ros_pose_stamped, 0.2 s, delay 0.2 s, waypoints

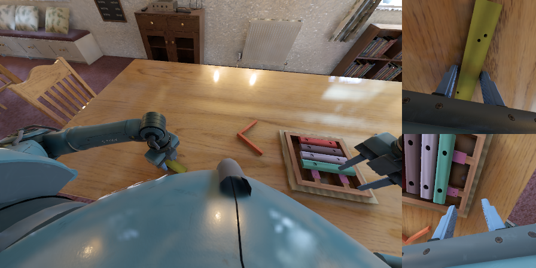R 300 -370 132, 0 0 -100, -88 -47 0, 46. L 303 174 12, 0 0 -100, 93 -36 0, 42. Base. Camera 102 13 487, 59 11 -80, 18 -98 0
right_pose: {position: {x: 0.3000, y: -0.3696, z: 0.1324}, orientation: {x: -0.858, y: 0.514, z: 0.002, w: 0.001}}
right_gripper: {position: 0.0461}
left_pose: {position: {x: 0.3025, y: 0.1742, z: 0.0121}, orientation: {x: 0.825, y: 0.566, z: -0.001, w: 0.001}}
left_gripper: {position: 0.0425}
base: {forward: 0.0000, left: 0.0000, turn_left: 0.000}

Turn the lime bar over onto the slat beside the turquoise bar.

right_pose: {position: {x: 0.3000, y: -0.3695, z: 0.1325}, orientation: {x: -0.854, y: 0.520, z: 0.004, w: 0.000}}
left_pose: {position: {x: 0.3026, y: 0.1742, z: 0.0115}, orientation: {x: 0.823, y: 0.568, z: -0.002, w: 0.002}}
left_gripper: {position: 0.0004}
base: {forward: 0.0001, left: 0.0003, turn_left: 0.000}
